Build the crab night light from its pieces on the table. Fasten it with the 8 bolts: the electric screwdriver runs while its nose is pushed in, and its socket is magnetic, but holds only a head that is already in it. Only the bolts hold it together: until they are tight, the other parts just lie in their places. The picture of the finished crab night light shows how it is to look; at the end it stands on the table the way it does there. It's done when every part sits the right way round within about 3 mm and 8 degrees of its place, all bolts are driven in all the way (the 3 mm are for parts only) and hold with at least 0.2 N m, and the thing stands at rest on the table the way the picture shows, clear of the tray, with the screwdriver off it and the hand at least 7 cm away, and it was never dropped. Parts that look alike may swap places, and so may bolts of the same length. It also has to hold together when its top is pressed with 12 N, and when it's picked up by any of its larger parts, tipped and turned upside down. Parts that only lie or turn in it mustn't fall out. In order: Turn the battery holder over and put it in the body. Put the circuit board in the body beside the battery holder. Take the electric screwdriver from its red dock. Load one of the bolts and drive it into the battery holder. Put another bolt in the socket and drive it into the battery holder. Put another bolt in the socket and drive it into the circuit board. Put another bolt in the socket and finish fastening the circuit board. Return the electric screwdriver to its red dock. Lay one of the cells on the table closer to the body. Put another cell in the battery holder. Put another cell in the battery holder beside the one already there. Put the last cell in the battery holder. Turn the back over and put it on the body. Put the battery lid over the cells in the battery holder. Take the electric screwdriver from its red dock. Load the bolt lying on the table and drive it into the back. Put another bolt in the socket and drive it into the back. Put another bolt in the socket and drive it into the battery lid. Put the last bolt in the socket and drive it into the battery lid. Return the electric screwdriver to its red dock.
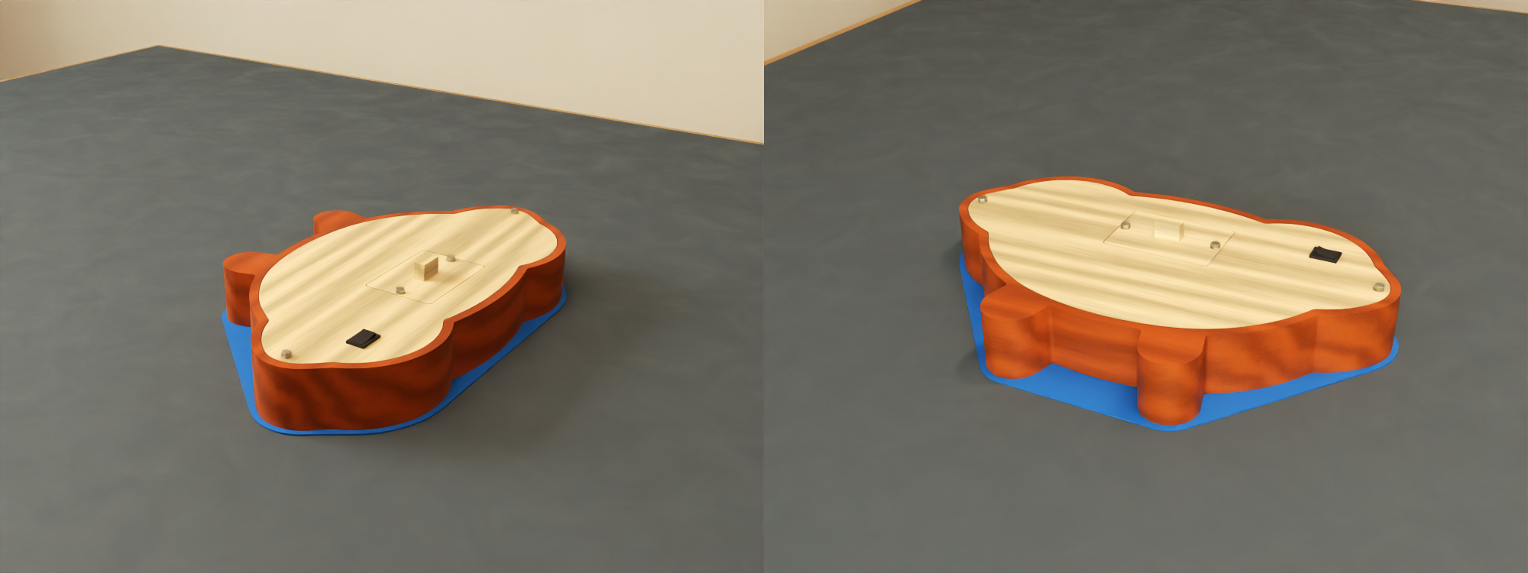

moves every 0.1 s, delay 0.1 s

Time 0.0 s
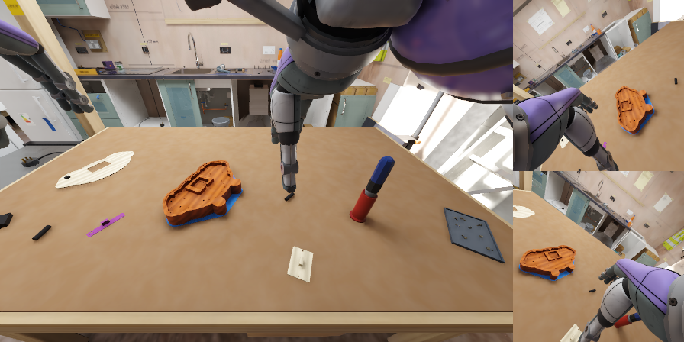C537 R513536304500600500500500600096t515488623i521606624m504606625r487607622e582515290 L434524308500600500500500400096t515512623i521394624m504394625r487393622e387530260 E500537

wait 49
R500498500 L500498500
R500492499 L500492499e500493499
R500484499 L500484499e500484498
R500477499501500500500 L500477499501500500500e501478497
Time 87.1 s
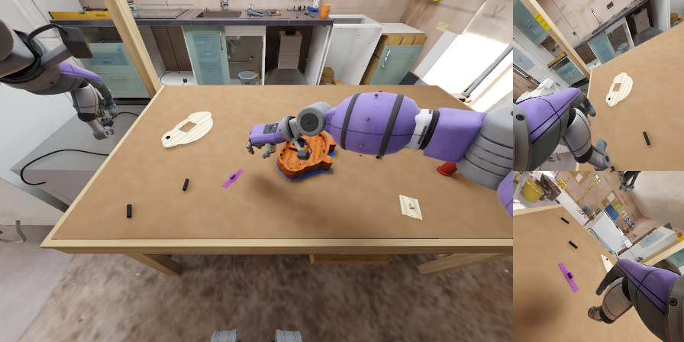C550 R501599353486595527403481518015t515526625i515568625m506543574r490540566e586539292 L427553324499600500535500406030t516485607i516422608m506456574r490460566e381529255 E500550

R489503496505483500500
R489503495505483500500
R489503495506483500500e490510502
R490503496506484500500
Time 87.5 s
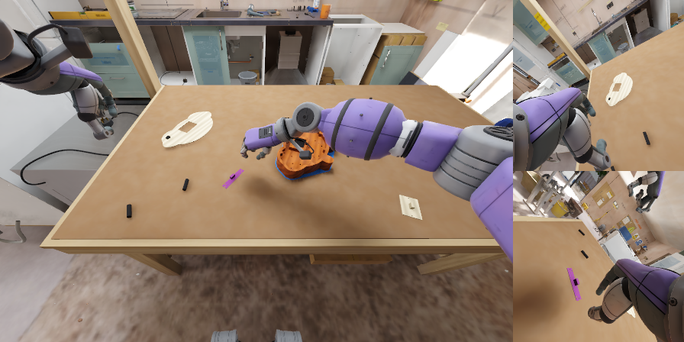C549 R495597355479593531402480492015t515526625i515568625m506543574r490540566e581543295 L426550330499600500534500406030t516485607i516422608m506456574r490460566e379526261 E500550

R489503496506483500500
R489502496506483500500
R489502496506483500500
R490502496506483500500
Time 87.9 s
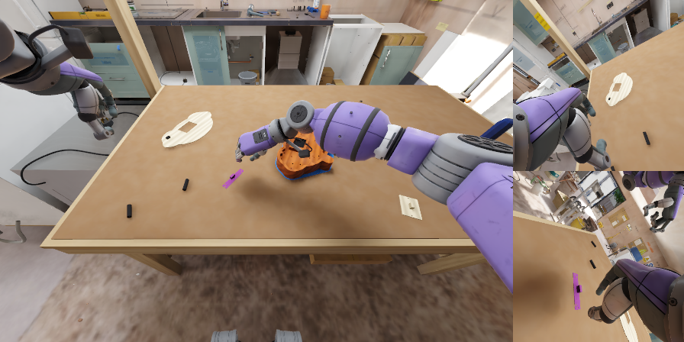C549 R490599353471590533407482467015t515526625i515568625m506543574r490540566e576547296 L426550330499600500534500406030t516485607i516422608m506456574r490460566e379526261 E500550

R490502495506483499500
R490502496505484499500
R490502496505484500500e482499506
R489503496506483500500
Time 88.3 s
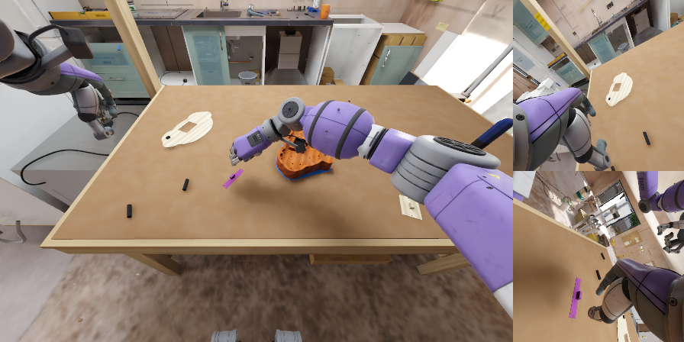C549 R485599351463587532419486443015t515526625i515568625m506543574r490540566e569550298 L426550330499600500534500406030t516485607i516422608m506456574r490460566e379526261 E500550

R489503496506483500500
R490503495505484499500
R492504496505487499500
R494508498503491500500
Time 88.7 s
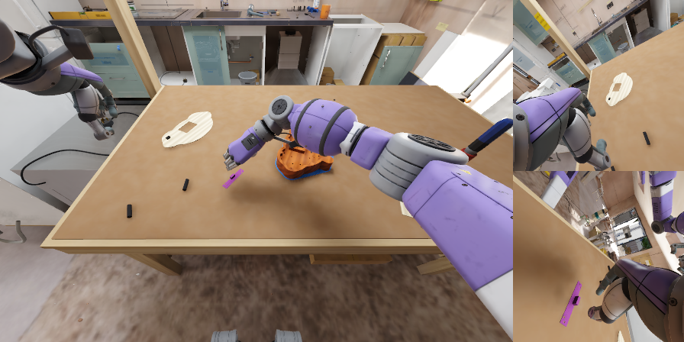C550 R482603345455585528435491425015t515526625i515568625m506543574r490540566e562553297 L427553324499600500535500406030t516485607i516422608m506456574r490460566e381529255 E500550

R497513499502494500500
R499515500
R500513500
hold
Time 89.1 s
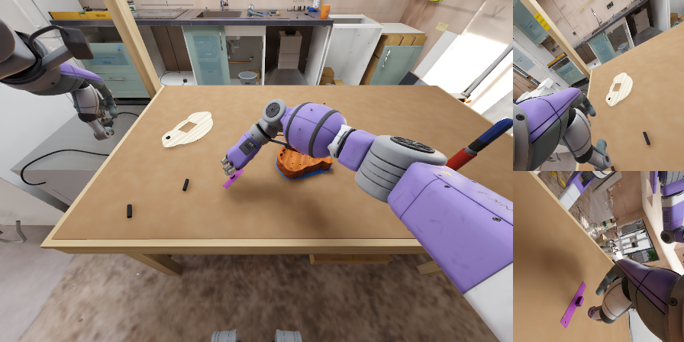C550 R479608344452584527445495417015t515526625i515568625m506543574r490540566e557555297 L427553324499600500535500406030t516485607i516422608m506456574r490460566e381529255 E500550

hold
R500500500
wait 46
R500501500
R500506500
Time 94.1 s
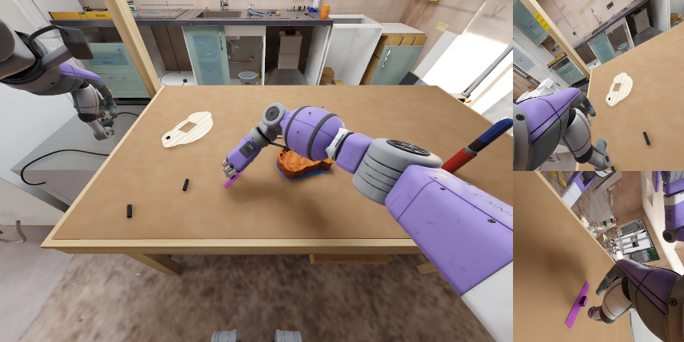C549 R479607348453584528443495418015t515526625i515568625m506543574r490540566e555552300 L426550330499600500534500406030t516485607i516422608m506456574r490460566e379526261 E500550

R501510499
R500511499
R500511500
R499510500
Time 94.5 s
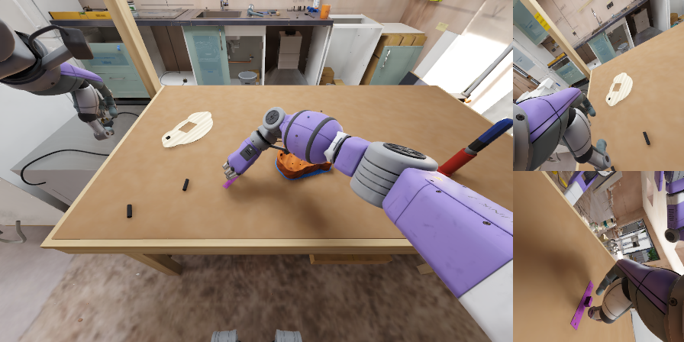C550 R480613344452584527445495417015t515526625i515568625m506543574r490540566e555557296 L427553324499600500535500406030t516485607i516422608m506456574r490460566e381529255 E500550

R500508500
R500505500
hold
hold
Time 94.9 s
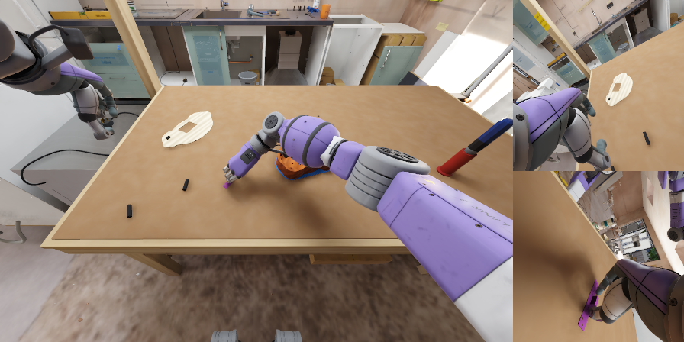C550 R480617344452584527445495417014t514526625i515568625m506543574r490540566e554559296 L427553324499600500535500406030t516485607i516422608m506456574r490460566e381529255 E500550

Rt501500500
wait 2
Rt502500499
Rt502501499
Rt501505500i500495500
Rt501504500
R500500500i500495500
Rt501504500i500495500
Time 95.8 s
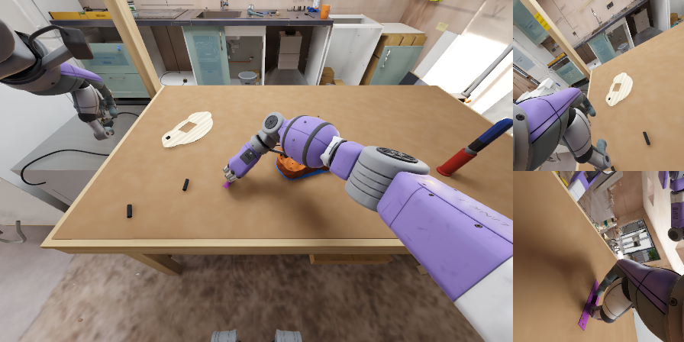C549 R479614348453584528443495418010t514529624i515564626m506543574r490540566e552556299 L426550330499600500534500406030t516485607i516422608m506456574r490460566e379526261 E500550

Ri500495500
Ri500499500
Rt501500500i501497499
Rt501504499i501493498
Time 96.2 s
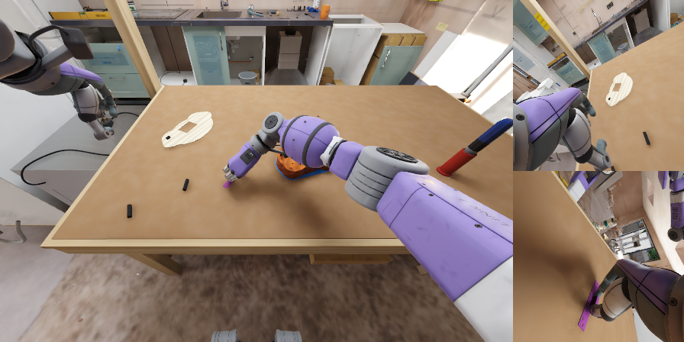C549 R479614348453584528443495418007t514531624i515562626m506543574r490540566e552556299 L426550330499600500534500406030t516485607i516422608m506456574r490460566e379526261 E500550

Rt501507498i501490497m500500497r500500497
Ri501492498
Rm500500497r500500497
Rm500500497r500500497
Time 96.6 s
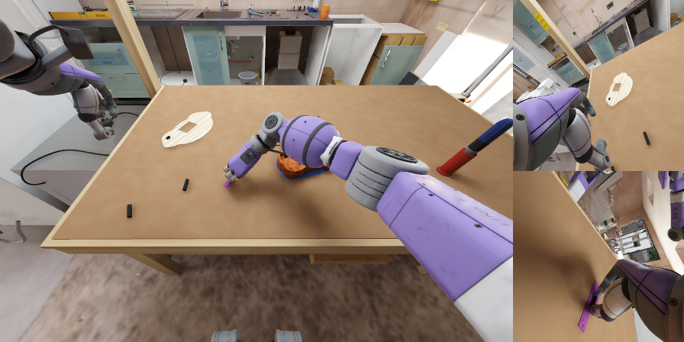C549 R479614348453584528443495418006t514531624i516560626m506544571r490540563e552556299 L426550330499600500534500406030t516485607i516422608m506456574r490460566e379526261 E500550

Rm500500497
Rm500500497r500500497
Rm500500497r500501497
Rm500500497
Rt502507498m500500497
Rm500501498r500501499
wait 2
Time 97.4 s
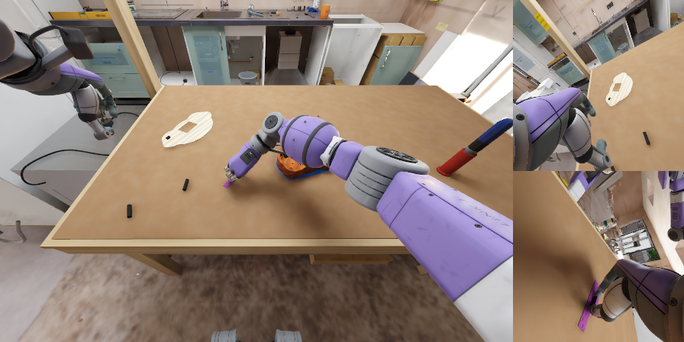C549 R479614348453584528443495418006t514531624i516560626m506544565r490541558e552556299 L426550330499600500534500406030t516485607i516422608m506456574r490460566e379526261 E500550

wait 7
R500498500
R500494500e504494502
R500487500
R500480500
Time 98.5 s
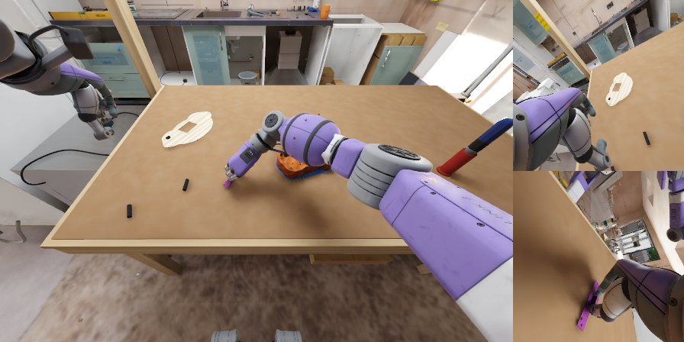C550 R479615344452584527445495417006t515531624i516560626m506545565r490542557e554558296 L427553324499600500535500406030t516485607i516422608m506456574r490460566e381529255 E500550

R502478501500502500500
R505480502500506500500t500507498
R509487503499511500500
R513493504499515500500
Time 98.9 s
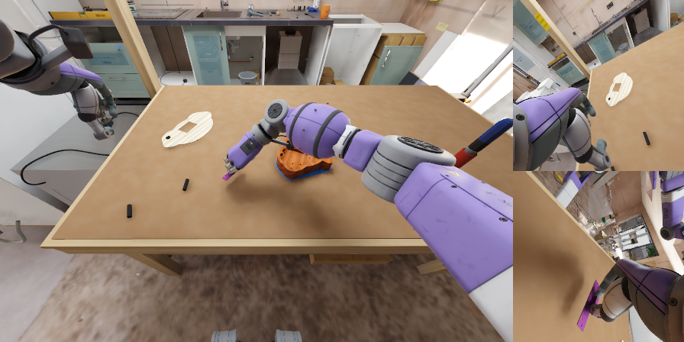C550 R481606344454584530440495420006t515531624i516560626m506545565r490542557e560554297 L427553324499600500535500406030t516485607i516422608m506456574r490460566e381529255 E500550

R515497505500517501500e530497493
R515498505500517501500
R515498505500518500500
R516498505500518500500
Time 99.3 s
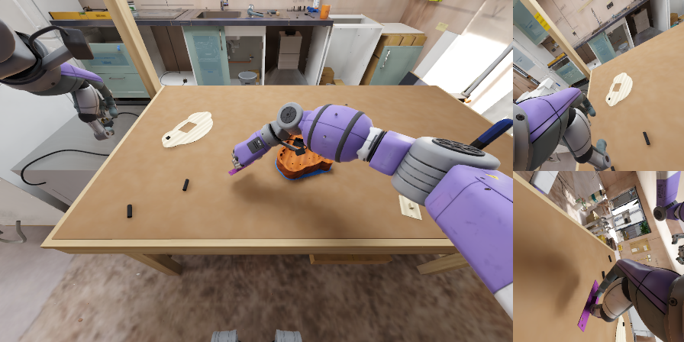C549 R487602351464584540420495440006t515531624i516560626m506545565r490542557e570550298 L426550330499600500534500406030t516485607i516422608m506456574r490460566e378526261 E500550

R516497505500518501500
R515498505500518501500
R516499505500518500500e518487495
R515499506500517500500
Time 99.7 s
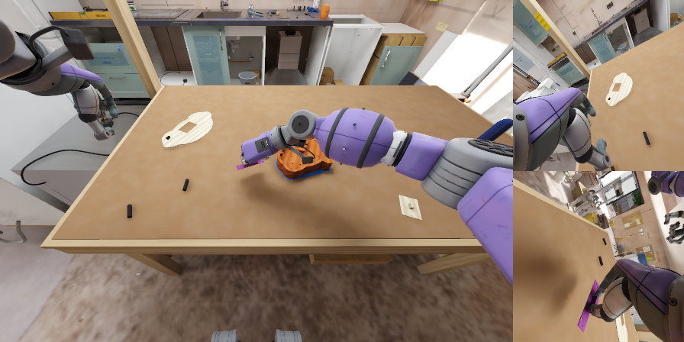C549 R494601354476584549407494464006t515531624i516560626m506545565r490542557e580548294 L426550330499600500534500406030t516485607i516422608m506456574r490460566e378526261 E500550

R516498506500518500500
R516499505500518500500
R515498505500518500500
R515498505499518500500
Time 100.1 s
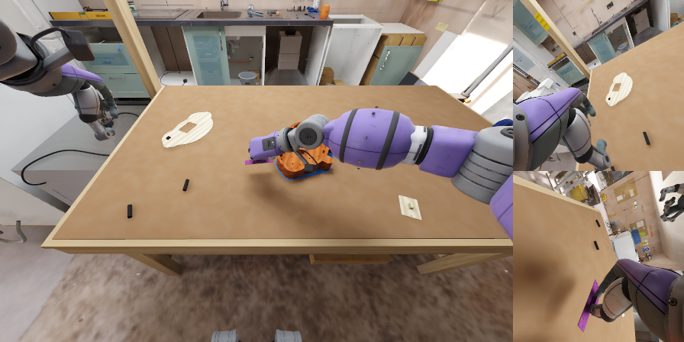C549 R502601357490584554401495489006t515532624i516560626m506545565r490542557e586541293 L426550330499600500534500406030t516485607i516422608m506456574r490460566e379526261 E500550

R515498505499518500500
R516498506500518500500t501507498
R515498507500519501500e506510494
R515498507500519500500
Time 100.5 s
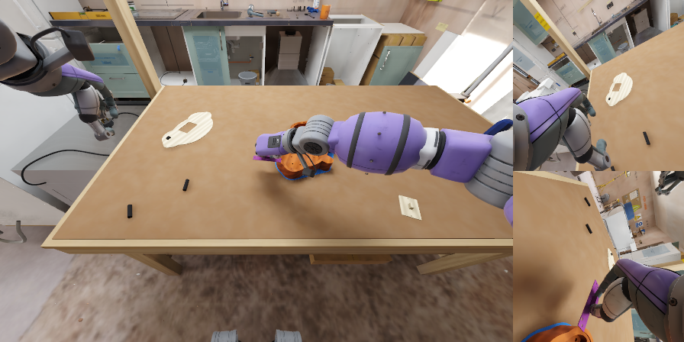C550 R508603355502584554401495511006t515532624i516560626m506545565r490542557e591544288 L427553324499600500535500406030t516485607i516422608m506456574r490460566e381529255 E500550

R515499507500518500500
R515499507500518500500
R515498507501518500500
R516498507501519500500
